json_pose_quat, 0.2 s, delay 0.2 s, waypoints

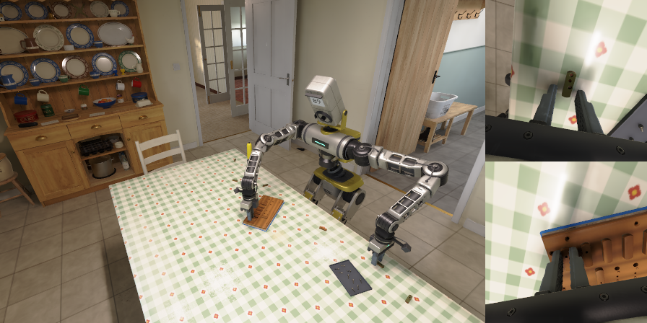R 562 -19 35, -2 2 -100, -87 -49 0, 11. L 270 505 14, 0 -1 -100, 100 -1 0, 28. Base. Camera 1138 885 936, -46 -76 -47, -84 54 -5
{"right": {"position": [0.562, -0.019, 0.035], "rotation": [0.005, -0.863, 0.505, 0.013], "gripper": 0.011}, "left": {"position": [0.270, 0.505, 0.014], "rotation": [0.002, 0.709, 0.705, -0.003], "gripper": 0.028}, "base": [0.000, 0.000, 0.000]}

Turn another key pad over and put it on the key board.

{"right": {"position": [0.562, -0.019, 0.031], "rotation": [0.005, -0.863, 0.505, 0.012], "gripper": 0.000}, "left": {"position": [0.270, 0.504, 0.015], "rotation": [0.004, 0.709, 0.706, -0.005]}}
